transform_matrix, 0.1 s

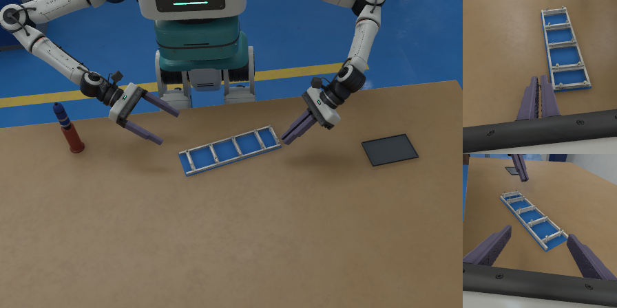R 391 -93 853, 33 85 -42, 93 -36 0, 109. L 438 272 830, 22 -68 -69, -94 -34 3, 6. Base. Camera 1350 150 1920, -62 -3 -78, 1 100 -5
right matrix: 0.155 0.932 0.327 0.391 0.394 -0.362 0.845 -0.093 0.906 -0.002 -0.423 0.853; gripper: 0.109
left matrix: 0.255 -0.941 0.224 0.438 -0.647 -0.338 -0.683 0.272 0.719 0.029 -0.695 0.830; gripper: 0.006
base: 0.000 0.000 0.000

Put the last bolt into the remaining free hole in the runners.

right matrix: 0.156 0.932 0.326 0.391 0.394 -0.362 0.845 -0.093 0.906 -0.003 -0.424 0.853
left matrix: 0.199 -0.944 0.264 0.437 -0.525 -0.330 -0.784 0.224 0.828 0.017 -0.561 0.833; gripper: 0.000
